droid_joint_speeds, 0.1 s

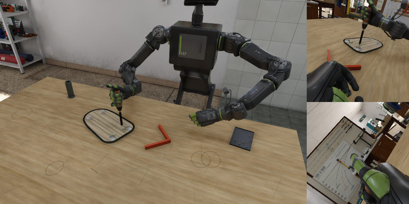R joints 31 37 -43 101 133 42 -3, 633 -196 223, 81 57 12, 56 -82 9, 0, tips 66 95 80, 21 34 70, 5 30 61, -11 29 64, -29 44 74. L joints 80 51 -108 87 -19 46 140, 438 120 83, -51 -58 -64, -70 71 -7, 3, tips 18 -34 106, 18 -60 108, 6 -43 74, -10 -40 66, -21 -39 60. Torso joints 364. Base. Camera 1330 255 728, -78 -32 -54, -38 93 0

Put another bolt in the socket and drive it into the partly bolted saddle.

[0.00, 0.00, 0.00, 0.00, 0.00, 0.00, 0.00, 1.00, 0.000, 0.000, 0.000, 0.000, 0.000, 0.000, 0.000, 0.000, 0.000, 0.000, 0.000, 0.000, 0.000, 0.000, 0.000, 0.00, 0.00, 0.00, 0.00, 0.00, 0.00, 0.00, 0.97, 0.000, 0.000, 0.000, 0.000, 0.000, 0.000, 0.000, 0.000, 0.000, 0.000, 0.000, 0.000, 0.000, 0.000, 0.000, 0.000, 0.000, 0.000, 0.00]
